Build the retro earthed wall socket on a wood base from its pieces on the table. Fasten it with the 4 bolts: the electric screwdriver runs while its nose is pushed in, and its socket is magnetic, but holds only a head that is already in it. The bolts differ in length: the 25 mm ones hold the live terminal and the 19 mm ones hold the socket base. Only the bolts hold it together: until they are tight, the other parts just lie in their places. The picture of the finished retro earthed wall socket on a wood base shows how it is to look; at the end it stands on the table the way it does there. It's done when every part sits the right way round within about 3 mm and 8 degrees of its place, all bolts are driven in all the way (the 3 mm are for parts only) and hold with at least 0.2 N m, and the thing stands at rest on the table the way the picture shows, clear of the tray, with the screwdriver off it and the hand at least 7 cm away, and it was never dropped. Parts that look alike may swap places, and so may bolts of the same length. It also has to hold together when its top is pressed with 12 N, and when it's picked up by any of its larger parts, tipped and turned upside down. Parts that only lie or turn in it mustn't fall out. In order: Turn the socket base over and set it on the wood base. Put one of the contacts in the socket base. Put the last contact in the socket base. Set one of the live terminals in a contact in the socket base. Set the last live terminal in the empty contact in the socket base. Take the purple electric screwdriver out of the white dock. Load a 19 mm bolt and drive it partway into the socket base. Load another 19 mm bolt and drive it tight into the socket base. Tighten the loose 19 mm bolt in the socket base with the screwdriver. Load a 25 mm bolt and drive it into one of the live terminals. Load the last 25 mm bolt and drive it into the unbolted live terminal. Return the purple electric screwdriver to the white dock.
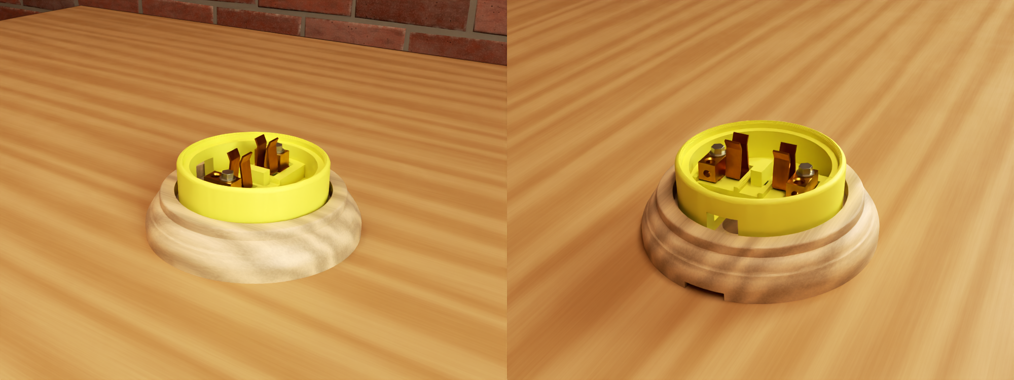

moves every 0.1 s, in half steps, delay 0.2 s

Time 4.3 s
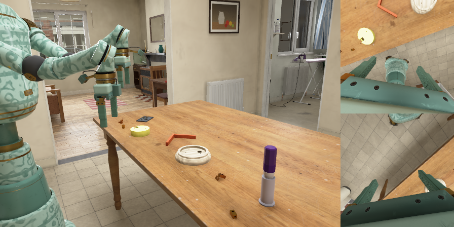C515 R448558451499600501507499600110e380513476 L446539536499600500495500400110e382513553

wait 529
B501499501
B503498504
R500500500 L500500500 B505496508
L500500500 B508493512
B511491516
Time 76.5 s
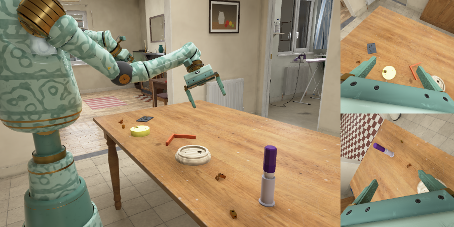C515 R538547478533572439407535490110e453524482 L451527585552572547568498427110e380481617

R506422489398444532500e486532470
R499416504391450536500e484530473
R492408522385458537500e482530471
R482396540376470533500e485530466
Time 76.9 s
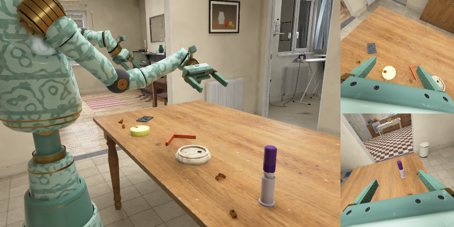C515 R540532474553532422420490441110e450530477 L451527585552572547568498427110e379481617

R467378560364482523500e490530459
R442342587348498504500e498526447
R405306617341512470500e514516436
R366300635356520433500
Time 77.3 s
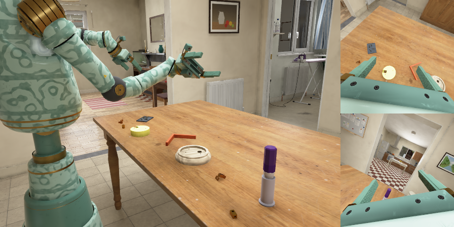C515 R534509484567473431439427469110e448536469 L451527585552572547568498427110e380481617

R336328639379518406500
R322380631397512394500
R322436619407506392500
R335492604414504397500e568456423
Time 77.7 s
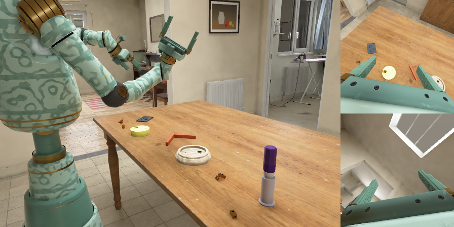C515 R506471510527405486412470538110e456535455 L451527585552572547568498427110e379481617

R361538589420508404500e559454429
R392574572425512411500e552450433
R425598554431516418500
R454610536438518425500e539446437
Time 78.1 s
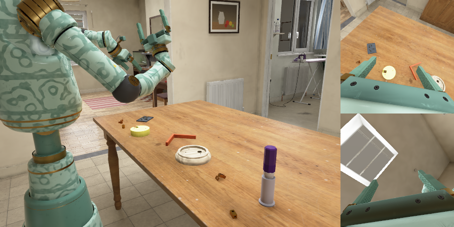C515 R477470529467413537420546537110e466528444 L451527585552572547568498427110e379481617

R482610520446520433500
R502602508455520440500e524456448
R516590497463520446500
R523578491469518455500
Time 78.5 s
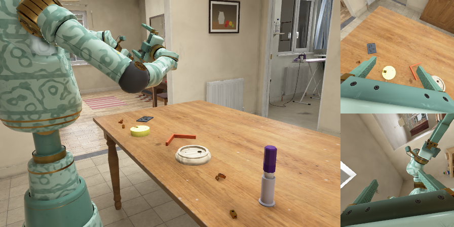C515 R466494538440470574467594511110e475516429 L451527585552572547568498427110e379481617

R526562489474516462500
R524548487480514469500e505478473
R520536488485510476500
R515524491491506484500
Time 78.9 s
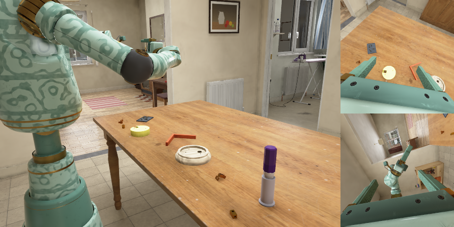C515 R471509536446504584497600494110e477510421 L451527585552572547568498427110e380481617

R507512496496504491500
hold
R500500498
hold
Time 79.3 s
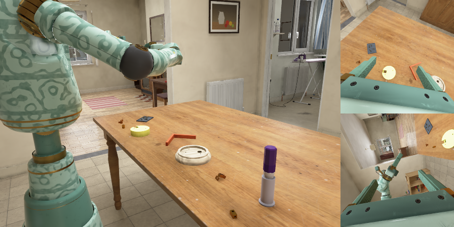C515 R473513535451514586507599488110e477508420 L451527585552572547568498427110e380481617

hold
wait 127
R500502500 L500502498
R500510500 L500510498e500516500
R500522500e500526502 L500522500e498534502
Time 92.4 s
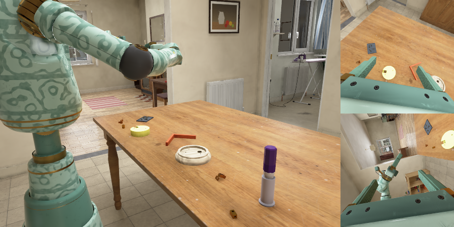C515 R473514535451514586507599488110e477508419 L451527585552572547568498427110e380481617

R500532500e502540502 L498534500e499548504
R500542500e504548499 L500542500e501558504
R500548500e506554499 L500548500e503566504
R498556500e506562499 L500558500e505576505
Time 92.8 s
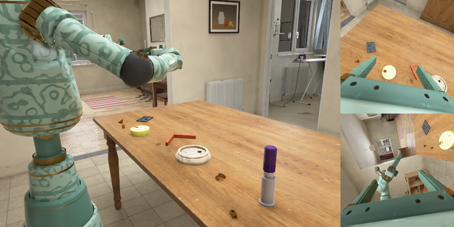C515 R474520535451514586507599488110e477516419 L451534585552572547568498427110e380490617

R498564500e508570498 L500564500500500500500e507582507
R500570500500500502500e512578498 L500570500e510588508
R500574500e518584496 L500574500e514592511
R500576500e525588493 L500576500e520594517
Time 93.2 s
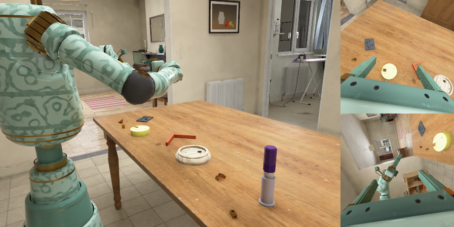C515 R474534535451514586507599488110e477529420 L451547585551572547568499427110e380507617

R500576500e531594492 L498576500e524596520
R498574500e538598488 L498574500e529598525
R498572500e544600487 L498572500e536596529
R500566498e552600484 L498568500e543594534
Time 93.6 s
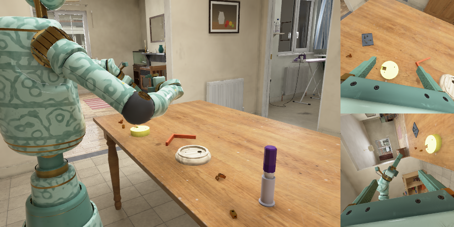C515 R474550535451513586506599488110e476543420 L451563585551572547569499427110e380525617

R500560498e558598482 L498560500e549590539
R498554498e562596482 L498552500e553584542
R498546500e564590481 L498544502e556576544
R498536498e564582481 L498536502e556566544
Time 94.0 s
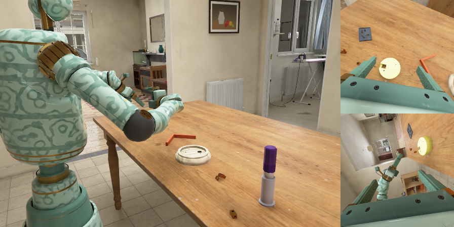C515 R474563535451513586506599488110e476555420 L451576584551572548569499428110e382538617

R498524498e562572482 L496526503e553556542
R500514498500500498500e556560483 L496514503e549542539
R500504498e550544486 Le543526534
Re540532488 Le536516528
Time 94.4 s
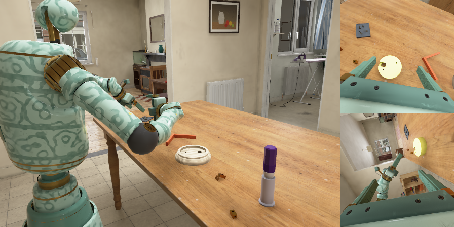C515 R474569535451514586507599488110e479564419 L451582585551572547569499427110e385546620

Re531520492 L498498500e526510519
hold
hold
hold
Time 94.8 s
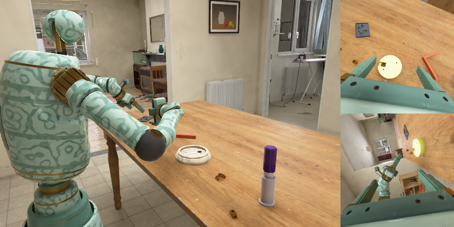C515 R474569535451514586507599488110e484567418 L451582585552572546568498427110e389548623

hold
hold
hold
hold
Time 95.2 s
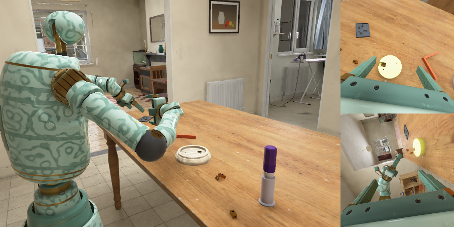C515 R473569535451514586507599488110e484567418 L451582585552572547568498427110e389548623

hold
hold
hold
hold
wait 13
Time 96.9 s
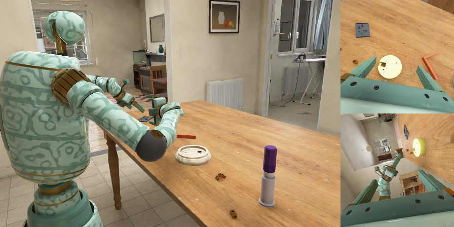C515 R473569535451514586507599488110e484567418 L451582585552572547568498427110e389548623

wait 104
L498508500500500500481
L496524499
L493548497
L495572495
L499582496
L507574503
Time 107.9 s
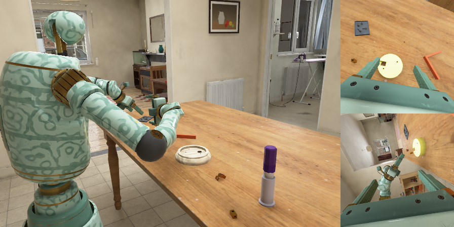C515 R473569535451514586507599488110e484567418 L450589584551572547568499427091e387554622

L512556510e494520499
L517538515
L515522515
hold
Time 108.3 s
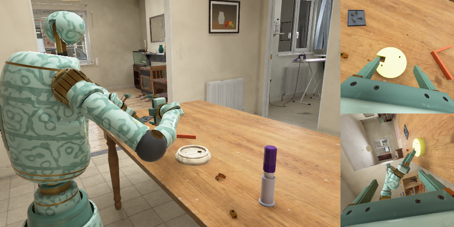C515 R473569535451514586507599488110e484567418 L452602585551572547568499427091e385559621

L500500502500500498500
hold
hold
hold
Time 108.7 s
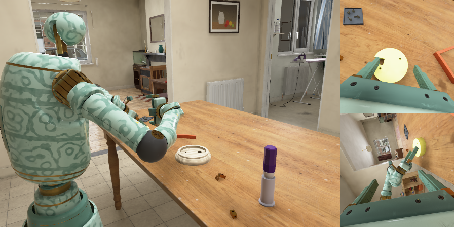C515 R473569535451514586507599488110e484568418 L454605587552572547568498427091e385559621

L498498498
hold
hold
hold
hold
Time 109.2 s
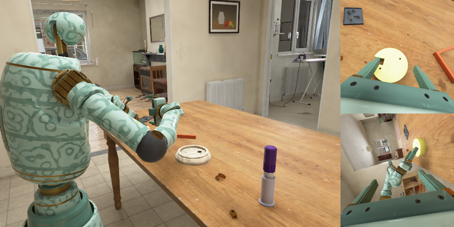C515 R473569535451514586507599488110e484568418 L454605587552572547568498427091e385560621

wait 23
L500500502
L507508507
L513516512
L513522512
L508524509
L503522505
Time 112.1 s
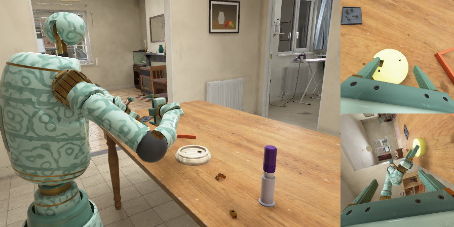C515 R473569535451514586507599488110e484568418 L455608589552572547568498427091e385560621

L500516502
L498508500
hold
hold
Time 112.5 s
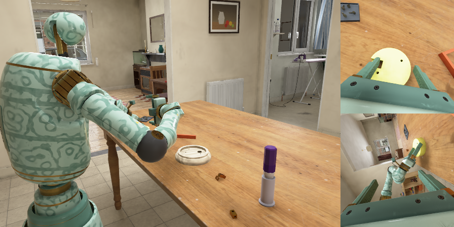C515 R473569535451514586507599488110e484568418 L456612590552572547568498427091e384561620

L500498498500500500460
L500500498500500500460
L500500500500500500460
L500500500500500500490
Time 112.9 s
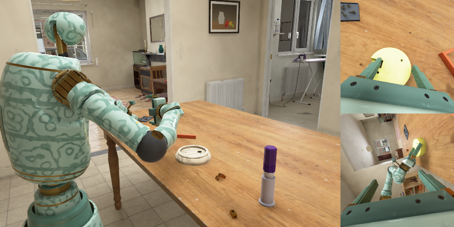C515 R473569535451514586507599488110e484568418 L456612590552572547568498427076e384561620

L500500500500500500490
L500500500500500500490
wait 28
L500498500
L500486500e503488504
L498470500
L495448497482494493500
R498500500500500500478 L494436491457486488500
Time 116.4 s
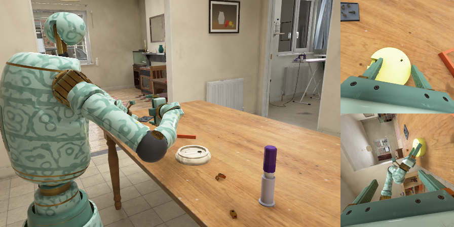C515 R474569535451514586507599488110e484568418 L456610590552572546568498427076e384559621

R493502507 L493438487434478485500
R487510517500500500460 L491450484420472485500e432456530
R478522533500500500477 L490462482412468489500
R471532549500500500474 L490468482409466496500
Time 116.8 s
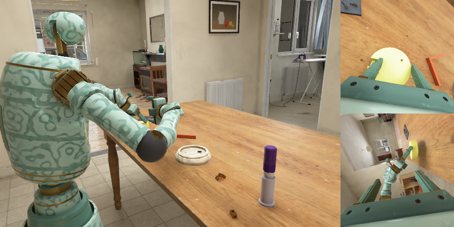C515 R473570536451514586507599488074e484569419 L455599588554580526575469441076e374552626

R463538560 L491474484409464504500
R456544564500500500478 L490476482410464510500
R454550566 L492480481409466516500
R454552568 L492484481411466524500
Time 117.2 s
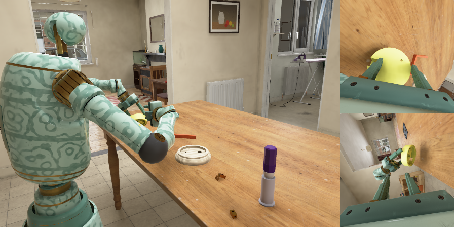C515 R466577546450514586507599488028e484575429 L453592584553584486584446491076e362547629

R458544565 L493492483414468531500
R465532558 L493500483418472537500
R472520546 L493506485431478534500
R480510533 L494508489448484527500
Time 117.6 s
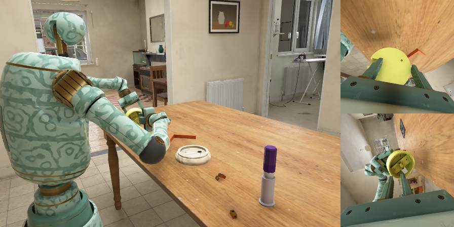C515 R457586560450513586507599488020e482581443 L452590581546572448588472539076e358547628

R489502518 L495506493471492516500
hold
hold
hold
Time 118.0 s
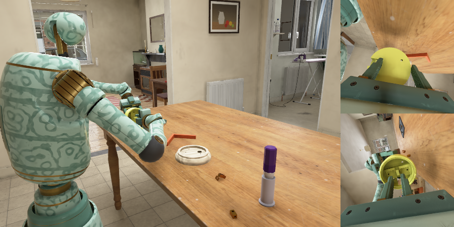C515 R454588566450514586507599488020e481582447 L451591579540560431586501551076e359550628

R500500498502500500500
hold
hold
R498498500
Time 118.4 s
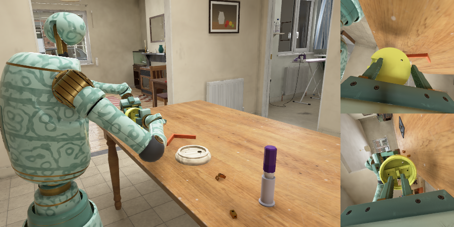C515 R454588566451513586507599489020e481582447 L451591579540560431586501551076e359550628

hold
hold
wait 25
R497500505
R493504514500502500500
